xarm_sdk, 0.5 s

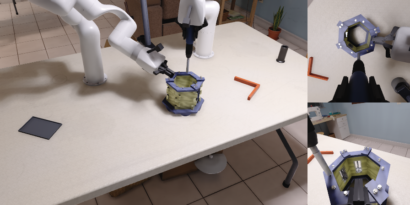R 378 -68 916, 73 58 -36, 59 -80 -11, 0. L 387 19 1085, 0 1 -100, -68 -73 0, 34. Camera 1307 -566 1572, -72 33 -62, 42 91 0
right.set_servo_cartesian([377.6, -67.8, 915.8, -162.7, -68.1, 19.9])
right.set_gripper_position(0)
left.set_servo_cartesian([386.7, 18.9, 1084.9, -179.9, 0.4, -43.1])
left.set_gripper_position(324)

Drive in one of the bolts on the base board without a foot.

right.set_servo_cartesian([375.5, -69.3, 908.1, -162.9, -66.9, 20.2])
right.set_gripper_position(2)
left.set_servo_cartesian([386.8, 18.8, 1078.6, -180.0, 0.4, -43.1])
left.set_gripper_position(3)
